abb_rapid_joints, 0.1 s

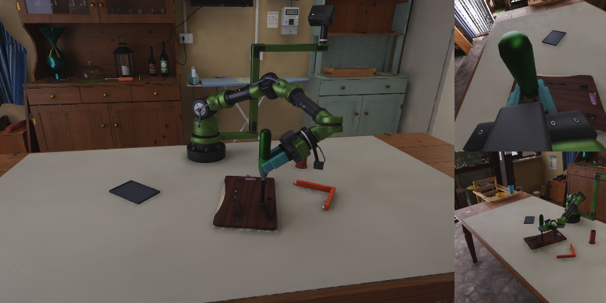R joints -55 65 -49 56 -50 116 72, 472 134 154, 0 -86 -50, -100 0 0, 32. Camera 1257 -93 507, -92 14 -36, 15 99 0
MoveAbsJ [-54.9,65.5,-48.6,56.0,-50.1,116.2,72.4], vmax, fine, tool0;
g_MoveTo 32.2;

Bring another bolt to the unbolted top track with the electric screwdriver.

MoveAbsJ [-55.0,65.3,-48.9,55.6,-50.7,117.1,71.6], vmax, fine, tool0;
g_MoveTo 22.5;
